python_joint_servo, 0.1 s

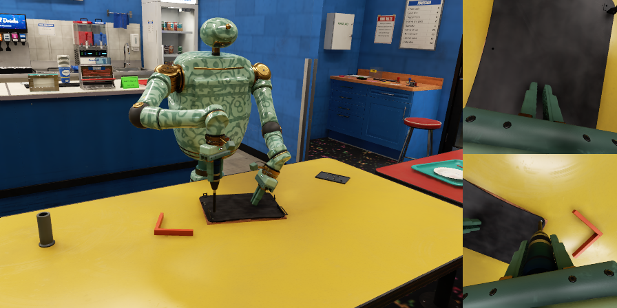R joints 70 42 -66 90 109 -117 62, 523 -251 183, 2 1 -100, 35 -94 0, 36. L joints 44 -7 -35 56 72 -103 135, 485 -46 30, -14 -40 -91, -94 33 0, 11. Torso joints 349. Base. Camera 1610 -864 661, -81 50 -30, 52 85 3
right.servo_j([1.229, 0.727, -1.146, 1.573, 1.911, -2.042, 1.087])
right.gripper.move(0.036)
left.servo_j([0.770, -0.126, -0.606, 0.972, 1.261, -1.804, 2.353])
left.gripper.move(0.011)
torso.move(0.349)
base.move(0.000, 0.000, 0.000)

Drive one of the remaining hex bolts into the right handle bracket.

right.servo_j([1.265, 0.727, -1.155, 1.578, 1.956, -2.075, 1.115])
right.gripper.move(0.000)
left.servo_j([0.771, -0.128, -0.608, 0.962, 1.255, -1.795, 2.346])
left.gripper.move(0.012)
